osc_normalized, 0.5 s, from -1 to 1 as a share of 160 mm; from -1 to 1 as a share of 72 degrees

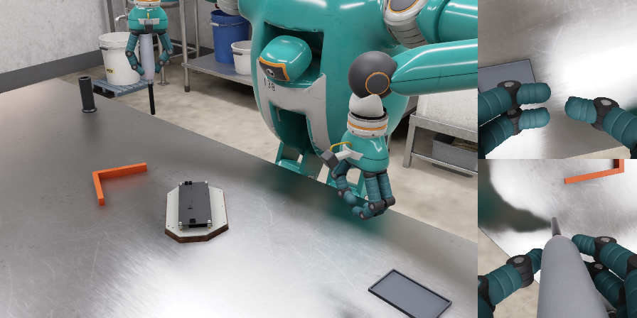R 310 -290 248, 5 -4 -100, 82 -57 6, 18, tips 0 -17 143, 12 20 145, -12 16 145. L 382 327 142, 0 0 -100, -34 -94 0, 11, tips 0 15 129, 12 -13 131, -12 -13 131. Base. Camera 1029 642 608, -66 -59 -47, -66 75 -1

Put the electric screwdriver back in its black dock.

[-0.120, -0.659, 0.044, 0.000, 0.000, 0.000, 0.94, 0.000, 0.000, 0.000, 0.000, 0.000, 0.000, 0.000, 0.000, 0.000, 0.000, 0.000, 0.000, 0.000, 0.000, 0.000, 0.83, 0.000, 0.000, 0.000, 0.000, 0.000, 0.000, 0.000, 0.000, 0.000, 0.000, 0.000, 0.000]
